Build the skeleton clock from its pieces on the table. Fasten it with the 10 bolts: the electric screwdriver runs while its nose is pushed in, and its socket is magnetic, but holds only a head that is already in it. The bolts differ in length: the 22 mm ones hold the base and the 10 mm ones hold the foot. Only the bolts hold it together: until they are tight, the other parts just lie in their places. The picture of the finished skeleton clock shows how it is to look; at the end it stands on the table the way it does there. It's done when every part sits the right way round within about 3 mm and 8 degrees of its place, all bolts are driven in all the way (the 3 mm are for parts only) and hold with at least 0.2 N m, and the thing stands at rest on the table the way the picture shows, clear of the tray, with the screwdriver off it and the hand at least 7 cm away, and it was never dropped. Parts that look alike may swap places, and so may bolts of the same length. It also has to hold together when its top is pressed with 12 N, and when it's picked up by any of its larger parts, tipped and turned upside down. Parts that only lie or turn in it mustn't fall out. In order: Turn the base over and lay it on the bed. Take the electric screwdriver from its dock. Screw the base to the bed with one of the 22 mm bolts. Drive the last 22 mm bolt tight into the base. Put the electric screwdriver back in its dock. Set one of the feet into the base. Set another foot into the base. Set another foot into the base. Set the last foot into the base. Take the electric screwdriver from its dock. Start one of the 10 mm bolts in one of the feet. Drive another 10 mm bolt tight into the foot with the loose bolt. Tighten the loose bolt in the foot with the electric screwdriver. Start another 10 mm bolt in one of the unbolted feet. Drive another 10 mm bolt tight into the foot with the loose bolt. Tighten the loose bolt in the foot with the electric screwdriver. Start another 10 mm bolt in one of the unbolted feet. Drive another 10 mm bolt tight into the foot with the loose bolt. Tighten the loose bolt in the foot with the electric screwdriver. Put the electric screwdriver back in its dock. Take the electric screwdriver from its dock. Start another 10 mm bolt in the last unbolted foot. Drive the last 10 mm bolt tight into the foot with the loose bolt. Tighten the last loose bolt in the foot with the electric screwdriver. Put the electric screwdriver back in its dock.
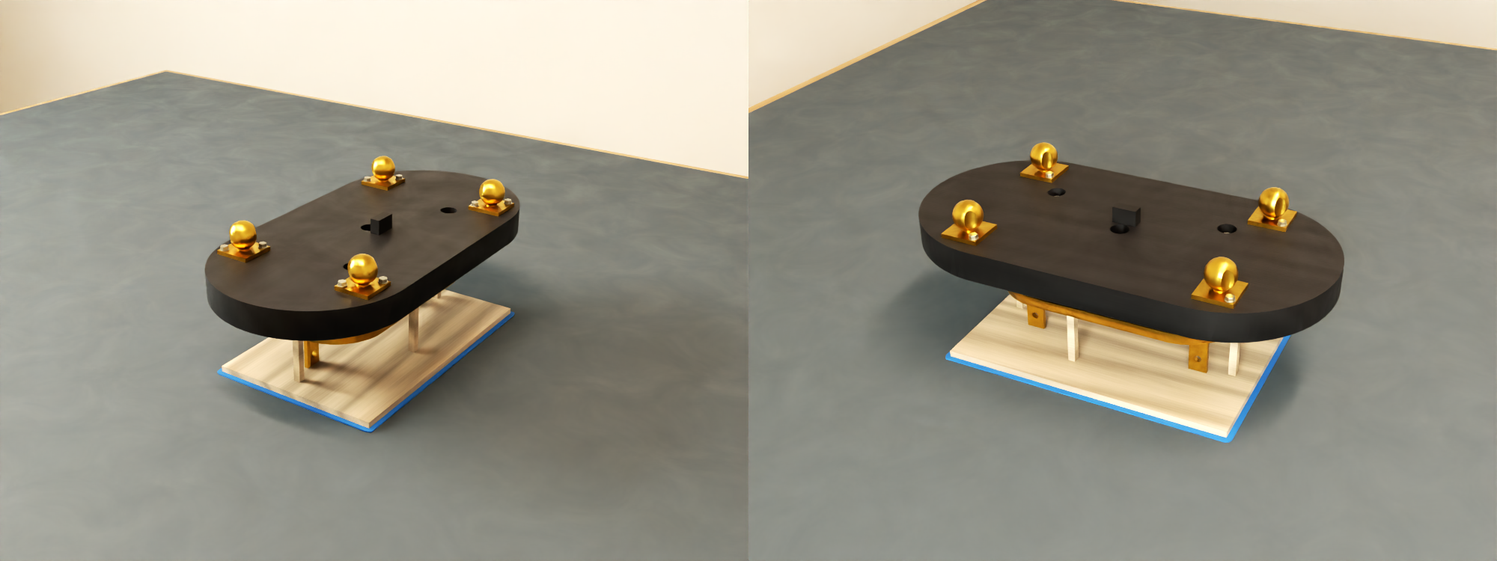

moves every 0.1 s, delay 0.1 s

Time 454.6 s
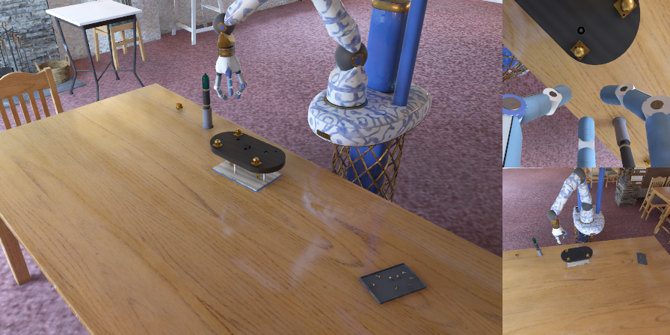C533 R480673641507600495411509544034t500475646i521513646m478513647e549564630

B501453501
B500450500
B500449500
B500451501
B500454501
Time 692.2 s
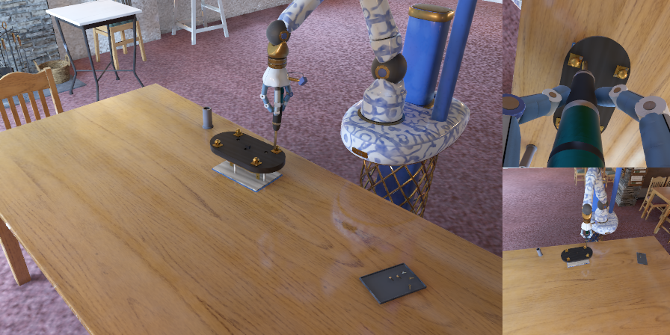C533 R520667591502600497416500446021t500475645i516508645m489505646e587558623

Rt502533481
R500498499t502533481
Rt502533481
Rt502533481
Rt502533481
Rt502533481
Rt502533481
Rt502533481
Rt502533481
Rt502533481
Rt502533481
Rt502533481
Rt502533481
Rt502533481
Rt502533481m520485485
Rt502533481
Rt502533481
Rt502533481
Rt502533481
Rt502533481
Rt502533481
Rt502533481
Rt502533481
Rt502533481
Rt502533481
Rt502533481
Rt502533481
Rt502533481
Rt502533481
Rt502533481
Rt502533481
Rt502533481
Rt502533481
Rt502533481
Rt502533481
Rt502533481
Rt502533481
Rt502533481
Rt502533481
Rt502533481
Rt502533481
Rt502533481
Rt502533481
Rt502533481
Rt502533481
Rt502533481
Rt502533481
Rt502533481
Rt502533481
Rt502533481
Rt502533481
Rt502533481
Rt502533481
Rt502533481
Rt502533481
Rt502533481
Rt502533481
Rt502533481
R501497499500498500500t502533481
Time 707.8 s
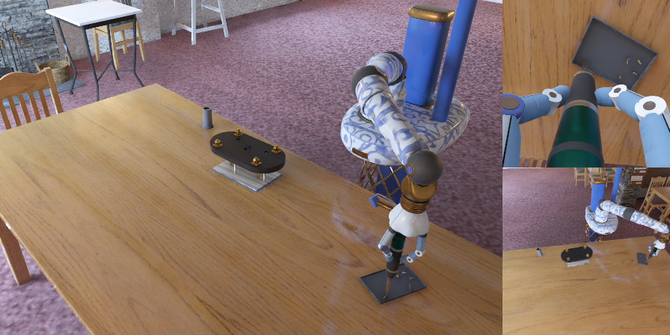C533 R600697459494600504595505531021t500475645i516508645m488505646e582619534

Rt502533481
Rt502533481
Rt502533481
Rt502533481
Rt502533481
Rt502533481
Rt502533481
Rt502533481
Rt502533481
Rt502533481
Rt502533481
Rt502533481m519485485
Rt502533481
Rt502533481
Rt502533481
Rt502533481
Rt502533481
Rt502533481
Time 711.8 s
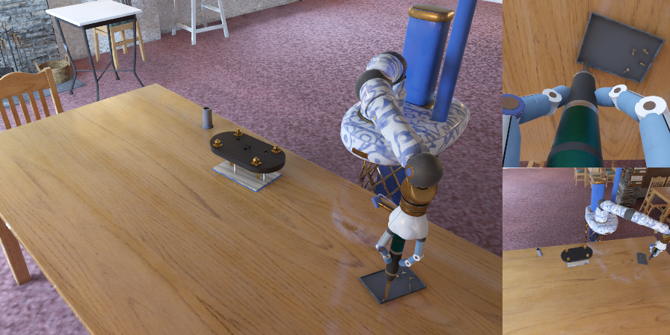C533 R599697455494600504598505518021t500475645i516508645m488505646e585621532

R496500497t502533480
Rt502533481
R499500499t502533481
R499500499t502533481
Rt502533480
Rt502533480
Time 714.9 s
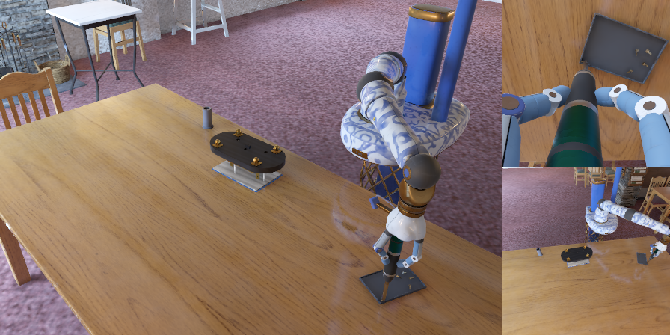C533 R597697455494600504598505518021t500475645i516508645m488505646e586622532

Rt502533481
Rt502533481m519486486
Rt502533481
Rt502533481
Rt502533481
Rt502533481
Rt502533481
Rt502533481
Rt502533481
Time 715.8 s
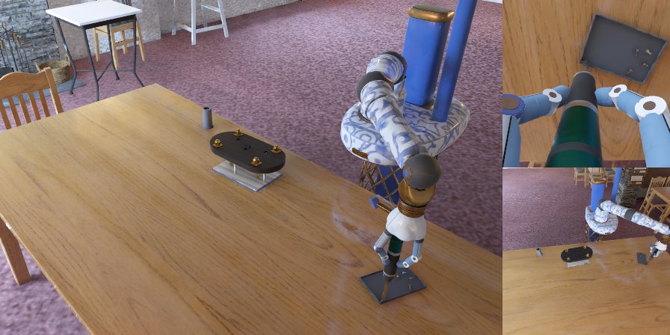C533 R597697455494600504598505518021t500475645i516508645m489505646e586622532

R500498500t502533481
R501495500499499501500t502533481
R503493503497497503500t502533481
R507491508494494505500t502533481i469472469
R511493514491491508500t502533481e482469516
R516498519489489511500t502533481
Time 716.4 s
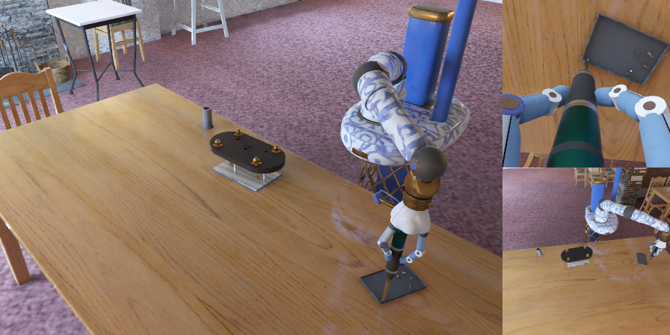C533 R599695457488599497596513524021t500475645i516508645m488505646e583616535

R519502521489487513500t502533481
R519505522489486515500t502533480
R518507521490487515500t502533480e512476506
R518508520491487516500t502533481
R516510519491488517500t502533481
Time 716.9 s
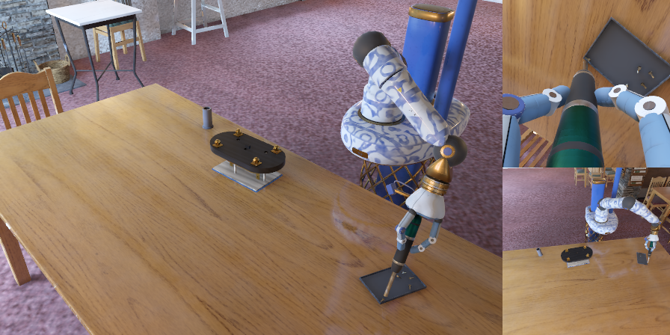C533 R607700468465589471580544541021t500475645i516508645m488505646e583599542

R516512518491489518500t502533480
R515514517492489518500t502533481e526505488
R514515516493489519500t502533481
R513516515493490520500t502533481
R514518514493491520500t502533481i469473470
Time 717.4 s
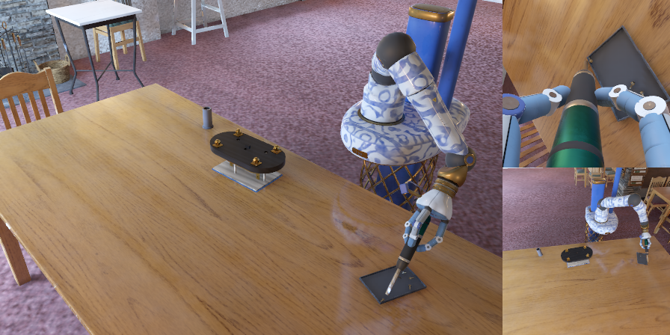C533 R613709476447567448548574546021t500475645i516508645m488505646e597598537

R512520513493492521500t502533481
R510521512493493522500t502533481
R509521509494494520500t502533481i469472469
R507520508496496517500t502533481e528539491
R504516506497498512500t502533481
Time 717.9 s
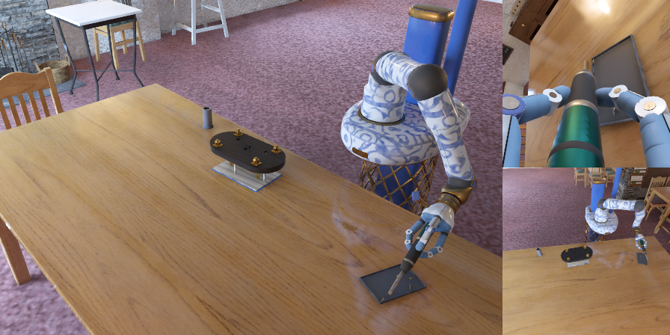C533 R617720481435537433510591541021t500475645i516508645m488505646e617616527

R502511503498499506500t502533481i470472470
R501506501499499503500t502533481
Rt502533481
Rt502533481
Rt502533481
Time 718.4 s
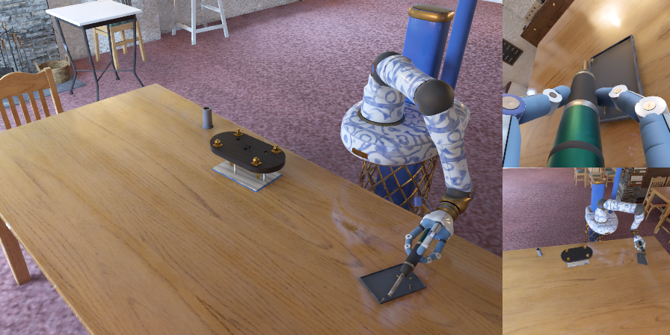C533 R617724482434530431501592539021t500475645i516508645m488505646e623625526

Rt502533481
Rt502533481
Rt502533481
Rt502533481
Rt502533481
Rt502533481
Rt502533481
Rt502533481
Rt502533481
Rt502533481
Rt502533481
Rt502533481
Rt502533481
Rt502533481
Rt502533481
Rt502533481
Rt502533481
Rt502533481
Rt502533481
Rt502533481
Rt502533481
R499500501t502533481
R498502503t502533481
R497505504t502533481
R498507502500501501500t502533481
R499506498t502533481
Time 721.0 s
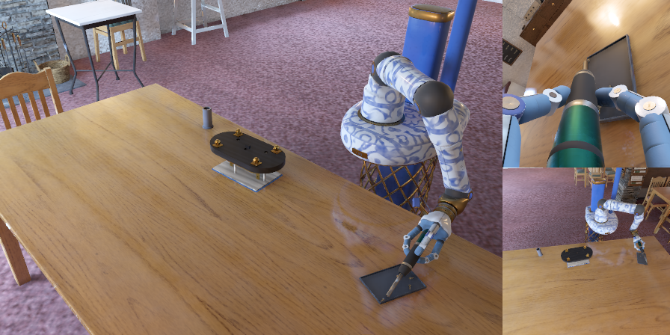C533 R616726483433530431501592539021t500475645i516508645m488505646e623626526

R498503496t502533481
R497501496t502533481
R497500497t502533481
R497500498t502533481i470472471
R497500499501499501500t502533481
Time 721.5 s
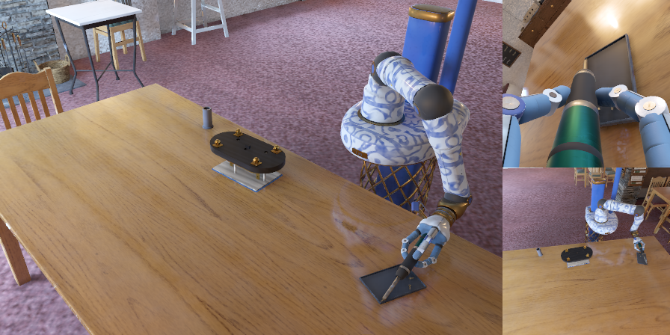C533 R615728482432529432501592539021t500475645i516508645m488505646e623629525

R497499499506496506500t502533481
R497499500513492513500t502533481
R497500500518489519500t502533481i471472471e507494501
R497500500521487524500t502533481
R496500500522487525500t502533481
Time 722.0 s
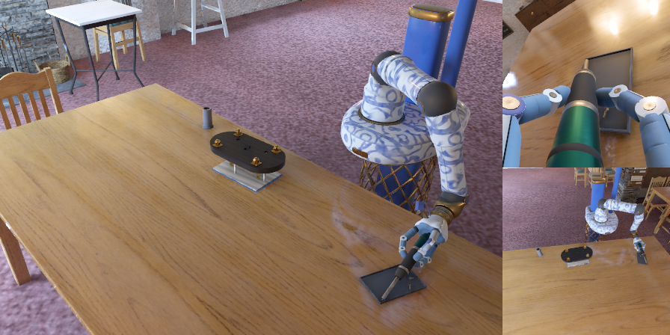C533 R612727483434529430475579556021t500475645i516508645m488505646e626627526

R497499500523487525500t502533481e511492503
R497498500524486526500t502533481
R496497500524486526500t502533481
R496496500523486526500t502533481
R495497500524486526500t502533481e509491504
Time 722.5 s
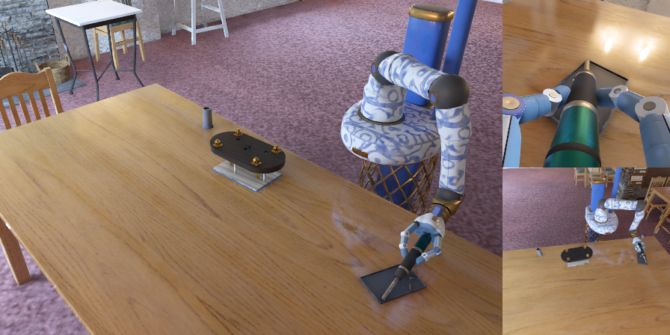C533 R609723484438530427432526568021t500475645i515508645m488505646e633623527

R495497499522487524500t502533481m520487486
R496497499517490519500t502533481i471472471
R497497499511493513500t502533481
R498498499505496507500t502533481
R498499499501499502500t502533480i470472470
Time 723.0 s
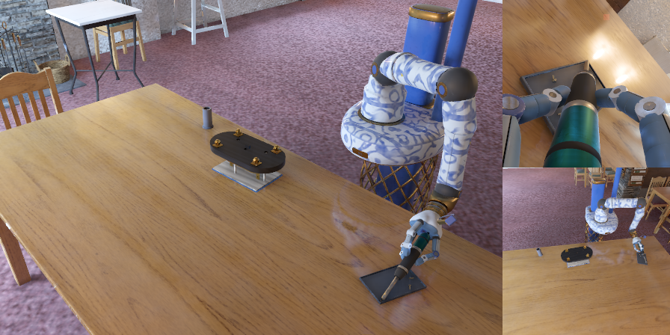C533 R607719483442532426419479555021t500475645i515508645m488504646e638619529

Rt502533480
Rt502533480
Rt502533481i471472471
Rt502533481
Rt502533481
Rt502533480i470472470
R499500499t502533480
R500499500t502533481
R502497502t502533480i471472471
R503495506t502533481
R504494509t502533480i470472470
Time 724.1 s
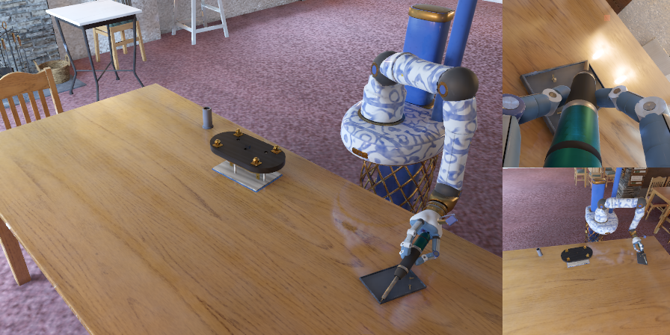C533 R607719484441532426419478554021t500475645i515508645m488504646e639618530

R504494509t502533480
R503495507t502533480
Rt502533481
Rt502533481
Rt502533481
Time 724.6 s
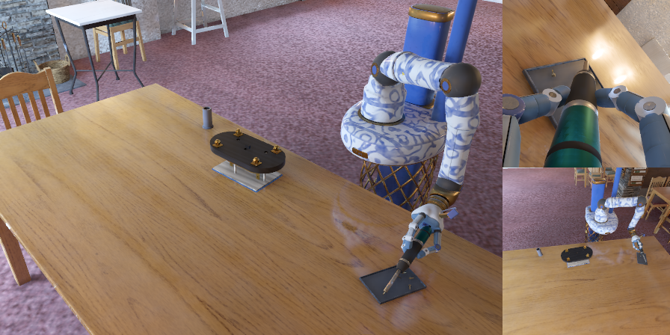C533 R609717487442532426419478554021t500475645i515508645m488504646e640616531

Rt502533480
R500499501t502533480
Rt502533480
Rt502533481
Rt502533481
Rt502533481
Rt502533480
Rt502533480
Rt502533480
Rt502533480
Rt502533480i471472471
Rt502533480
Rt502533480
Rt502533480i470472470m521488486
Rt502533480
Rt502533480i471472471
Rt502533480
Rt502533480
Rt502533480
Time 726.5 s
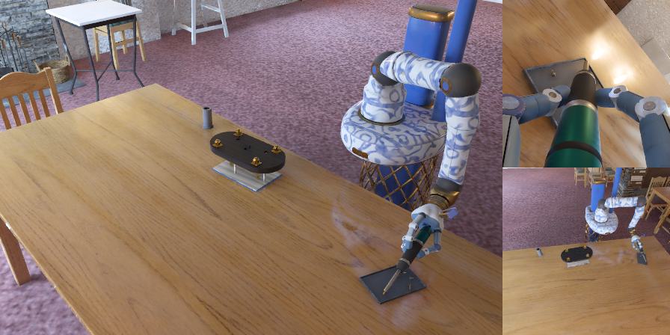C533 R609717487441532426419478554021t500475645i515508645m488505646e640616531

Rt502533480
Rt502533480
Rt502533480
Rt502533480
Rt502533480
Rt502533480
Rt502533480
Rt502533480
Rt502533480
Rt502533480
R500498500t502533480
R498495501499501498500t502533480
R493491502498502495500t502533480
R484487502496504489500t502533480e478481500
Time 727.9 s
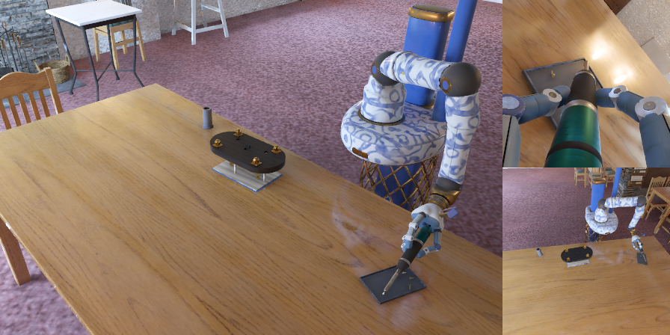C533 R609716488441533426419480555021t500475645i515508645m488505646e640615531

R475483503494508483500t502533480
R467479504492511477500t502533480
R462476504490514473500t502533480
R458477505490516471500t502533480
R457478506490517471500t502533480i471472472
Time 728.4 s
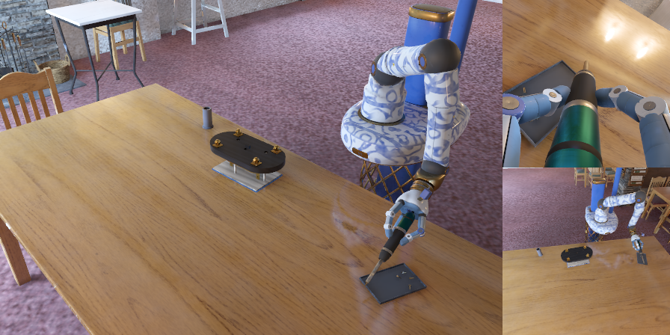C533 R595709490443544430429516568021t500475645i515508645m488505646e621599534

R458478506491519472500t502533480
R458478507491520473500t502533480
R460478509491521474500t502533480i471472471
R461478512492522474500t502533480
R464479515493522475500t502533480i471472472
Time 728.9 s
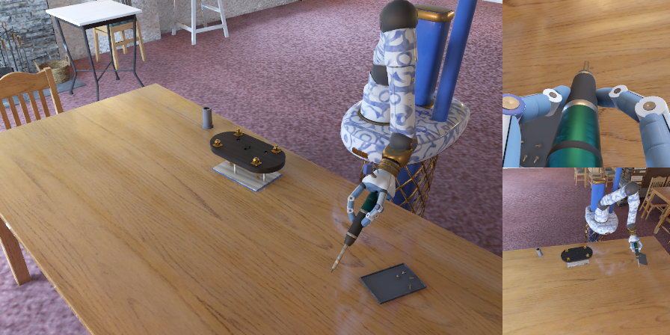C533 R574701496448562441477557579021t500475645i516508645m488505646e597580550

R466479518493523476500t502533480
R468480521494524477500t502533480
R470481524495525478500t502533480
R471483527496525480500t502533480
R476486526497522483500t502533480
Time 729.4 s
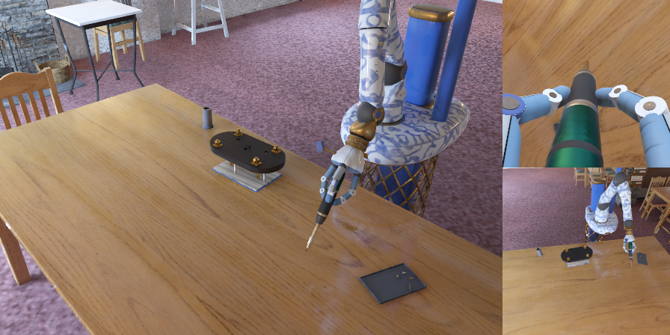C533 R559691506456577454541562567021t500475645i516508645m489505646e589567571

R483489519498516488500t502533480
R489492513499511492500t502533480
R491494512500509494500t502533480e509495502
R492494512500509494500t502533480
R490493513499511494500t502533480e501496508
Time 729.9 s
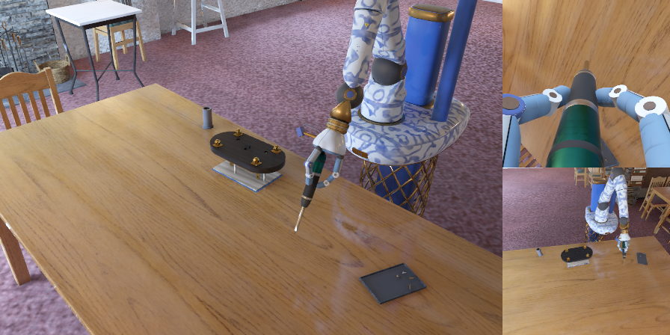C533 R552685516463585463571552547021t500475645i516508645m489505646e593561579

R488492517499513492500t502533480i471472472e486497521
R487492522499515491500t502533480
R487491525499517490500t502533480m519487486
R487490530500520488500t502533480
R486490534500521488500t502533480
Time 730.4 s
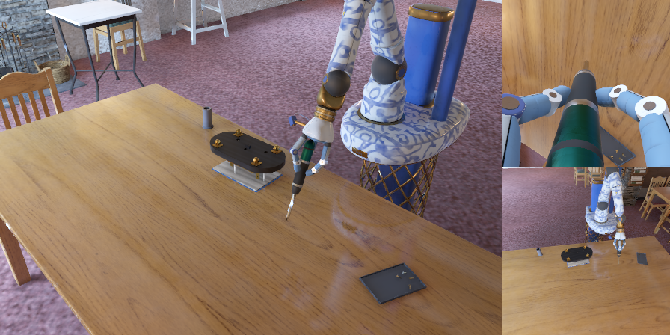C533 R547681526467590470588540524021t500475645i516508645m489505646e588559589

R486491535500522489500t502533480
R488491535501522489500t502533480
R490492536501521490500t502533480
R490492537501521491500t502533480
R490492537502520491500t502533480
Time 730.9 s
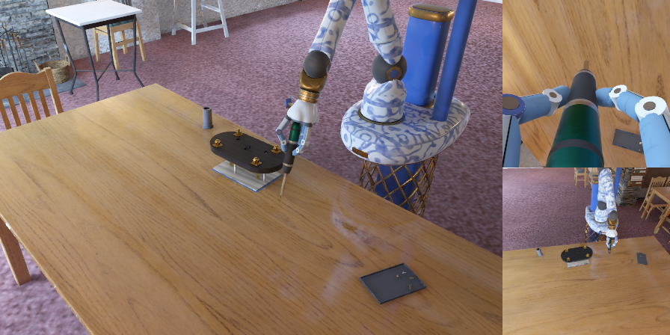C533 R541675543477596482597520485021t500475645i516508645m489505646e587557603

R491492537502520492500t502533480
R491493536502520493500t502533480
R492493536503520493500t502533480
R492493537504520494500t502533480
R493493538504519495500t502533480
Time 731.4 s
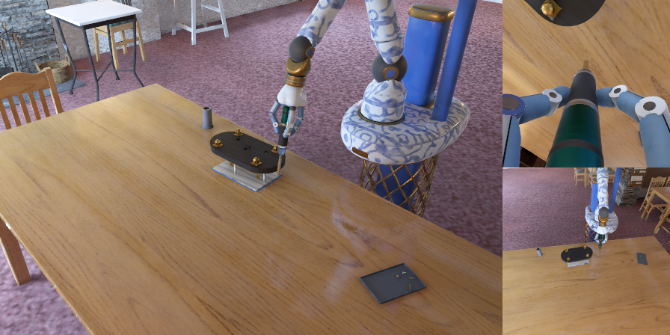C533 R536670561487599491586507450021t500475645i516508645m489505646e591556608

R495493539504519495500t502533480i471472471
R495493539504519495500t502533480
R494493538504519495500t502533480
R494493537505519496500t502533480
R494495536505519496500t502533480
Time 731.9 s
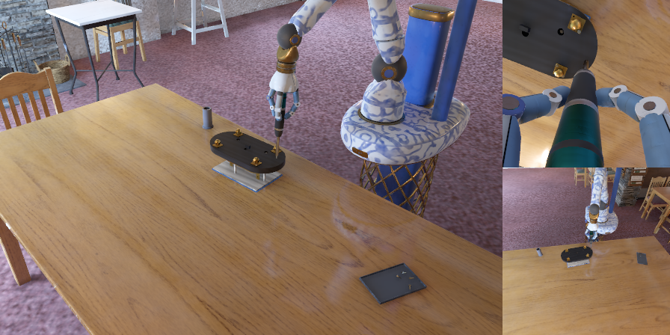C533 R532667581495600500563503422021t500475645i516508645m489505646e593555610

R496498532504516497500t502533480
R498503525504512498500t502533480
R499505516503508499500t502533480
R499506509t502533480i470472470
R500504504501501500500t502533481i470472471
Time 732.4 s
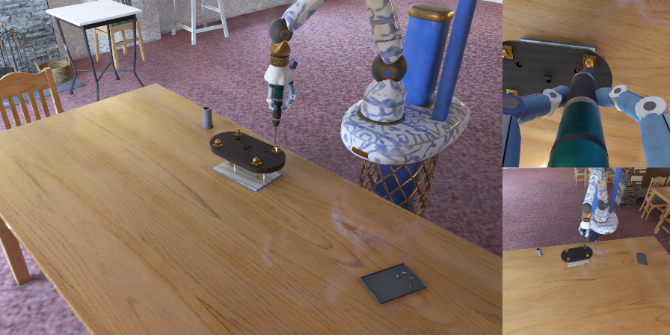C533 R530667596501600507540506409021t500475645i516508645m489505645e591556613

R500501501t502533481i471472471
Rt502533481
Rt502533481
Rt502533481
Rt502533481
Rt502533481i470472471m518487487
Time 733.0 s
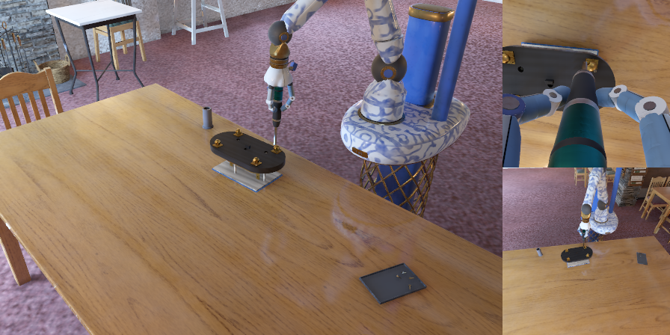C533 R529669597502600508539507408021t500475645i516508645m489505645e590556613

Rt502533481
Rt502533480
Rt502533480i470472470
Rt502533480
Rt502533480
Rt502533480
Rt502533480
Rt502533480
Rt502533480
Rt502533480
Rt502533480
Rt502533480
Rt502533480
Rt502533481
Rt502533481
Rt502533480
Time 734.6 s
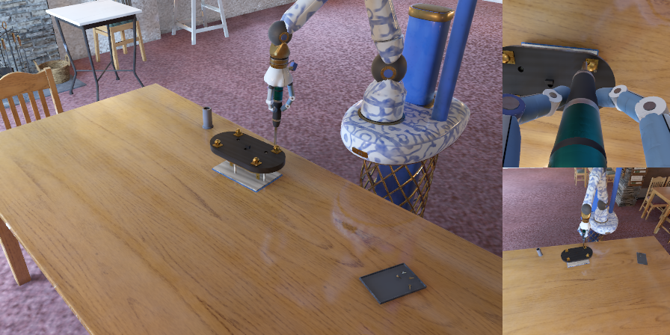C533 R529669597502600508539507408021t500475645i516508645m489505645e590556613

Rt502533480
Rt502533481
Rt502533481
Rt502533481
Rt502533481
Rt502533481
Rt502533481
Rt502533481
R501500500t502533481
R503500499t502533481
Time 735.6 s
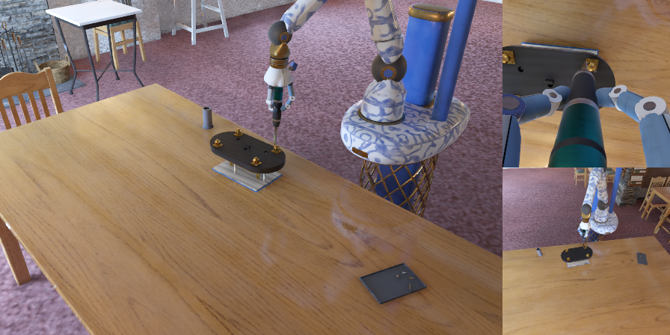C533 R529669597501600508539507408021t500475645i516508645m489505645e590556613

R503500499t502533481m518487488
R503501499t502533481
R502502500t502533481
R501502500t502533481i470472469m518487487
R500502500t502533481
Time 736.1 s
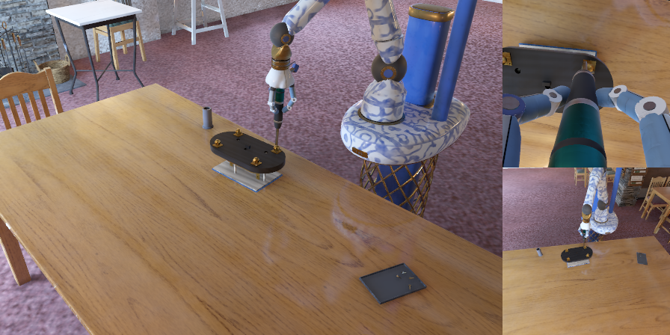C533 R531670596502600508539507408021t500475645i516508645m489505646e591556613

Rt502533480
R500500500t502533480
R500501500t502533480
Rt502532480
Rt502532481
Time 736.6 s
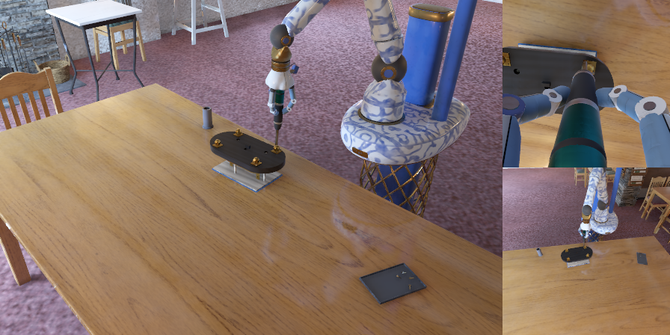C533 R531671596501600508539507408021t500475645i516508645m489505646e590556613

Rt502532481
Rt502532481
Rt502532481
Rt502532481
Rt502532481
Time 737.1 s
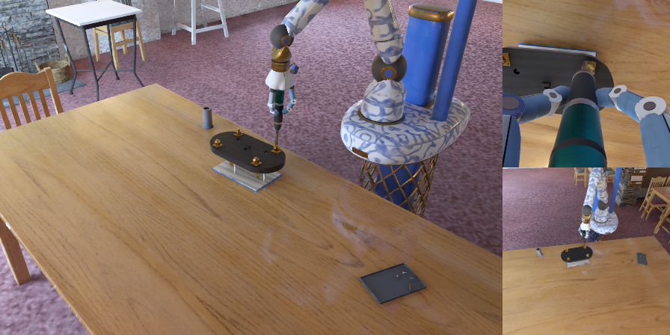C533 R531671596501600508539507408021t500475645i516508645m489505646e590556613

Rt502532481
Rt502532481
Rt502532481
Rt502532481
Rt502532481
Rt502532481
Rt502532481
Rt502532481
Rt502532481
Rt502532481
Rt502532481
Rt502532481
Rt502532481
Rt502532481
Rt502532481
Rt502532481
Rt502532481
Rt502532481
Rt502532481
Rt502532481
Rt502532481
Rt502532481
Rt502532481
Rt502532481
R499499500t502532481
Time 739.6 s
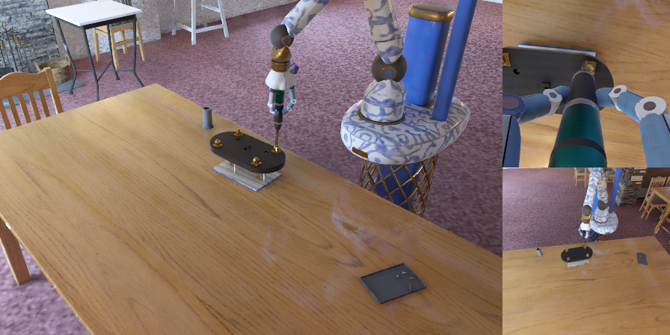C533 R531671596502600508539507408021t500475645i516508645m489505646e590556613

Rt502532481
R500500500t502532481
R500502500t502532481
R500503500t502532481
R501502500t502532481
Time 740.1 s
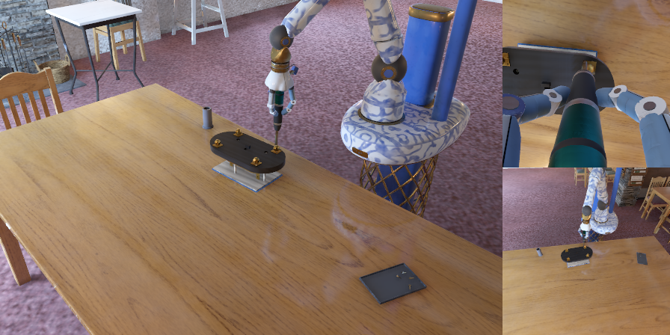C533 R530672596502600508539507408021t500475645i516508645m489505646e589557613

R501503500t502532481i470472470
R500504500t502532481
R500504500t502532481
Rt502532481
Rt502532481
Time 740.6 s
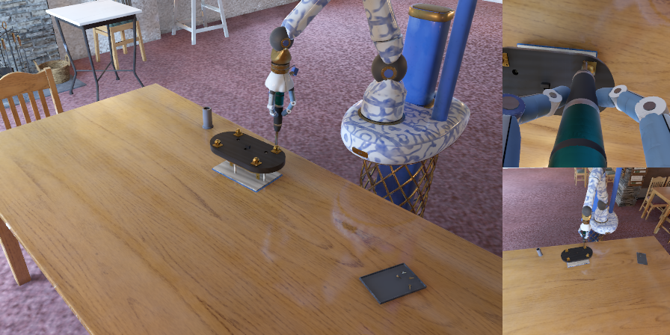C533 R530673596501600508539507408021t500475645i516508645m489505646e588557613

R500502499t502532481
R501502499t502532481
R501502500t502532482
R501502501t502532481i470472469
R500502502t502532481m517488488
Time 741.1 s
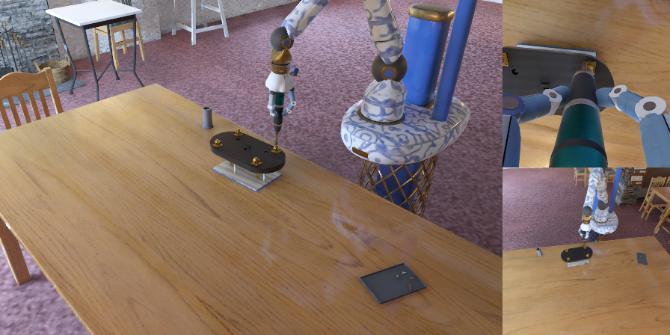C533 R531673596501600508539507408021t500475645i516508645m489505646e588557613

Rt502532481
R499502501t502532482
Rt502532482i470472470
R499502500t502532481
R499502499t502532481
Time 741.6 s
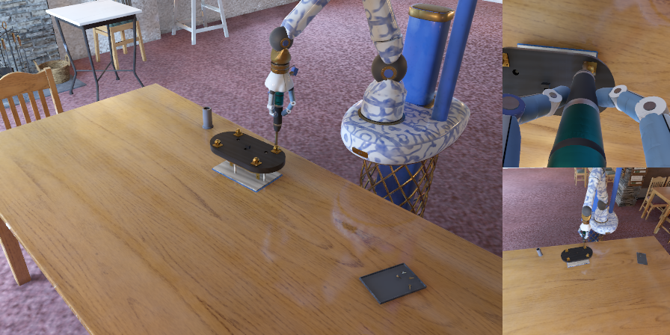C533 R530673597501600508539507408021t500475645i516508645m489505646e588557613

R500502499t502532481
R501501500t502532481
R501499500t502532481
R501499500499500500500t502532481
R500499501495500501500t502532481
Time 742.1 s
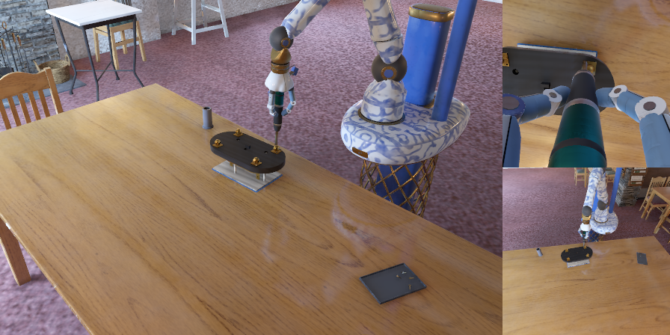C533 R530673596501600508539507408021t500475645i516508645m489505646e588557613

R500499501493500502500t502532481i470472469
R501500501t502532481
Rt502532481
Rt502532481
Rt502532481
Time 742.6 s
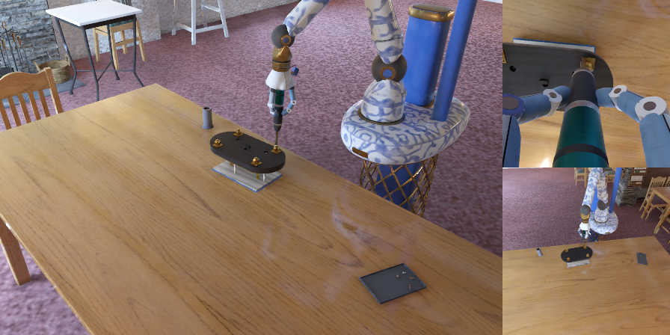C533 R530672596500600502539502408021t500475645i516508645m489505646e590556614

Rt502532481
Rt502532481
Rt502532481
Rt502532481
Rt502532481
Rt502532481
Rt502532481
Rt502532481
Rt502532481
R500501500t502532481
R500503500t502532481
R500504500t502532482
R500505499t502532482
R500505499t502532482
R500505500t502532482
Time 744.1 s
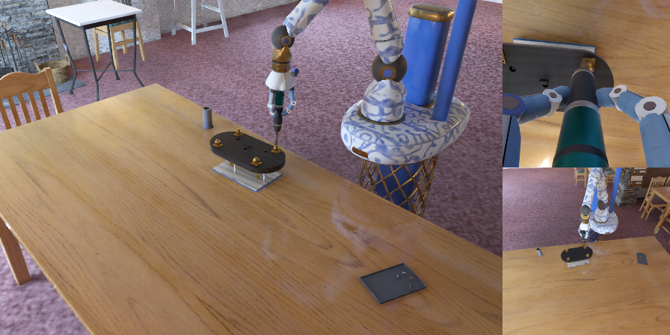C533 R530673596499600502539502408021t500475645i516508645m489505646e589556614

R500505500t502532482
R501506500t502532482
R500507499t502532482
Rt502532482
R500507500t500530484i465481472m533482469
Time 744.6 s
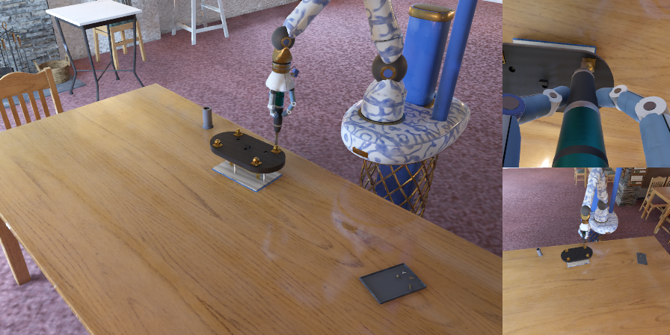C533 R530674596499600502539503408020t500475645i516508645m489505646e589557614

hold
R500508500m533482469
hold
Ri467479472
R501508499
